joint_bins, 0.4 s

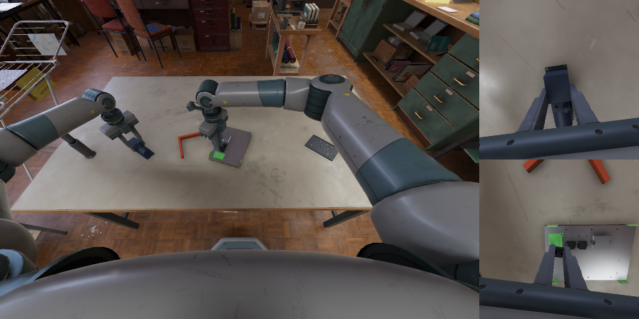R joints 81 4 -95 85 -98 84 21, 571 92 79, -1 0 -100, 88 -47 -1, 16. L joints 63 59 -73 83 -104 82 78, 618 497 29, 1 2 -100, 82 -57 0, 41. Torso joints 695. Base. Head -1 56. Camera 126 2 647, 55 -1 -84, -1 -100 0

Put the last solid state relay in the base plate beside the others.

123 119 126 90 129 122 78 28 128 128 128 128 128 128 128 62 128 128 128 128 128 128
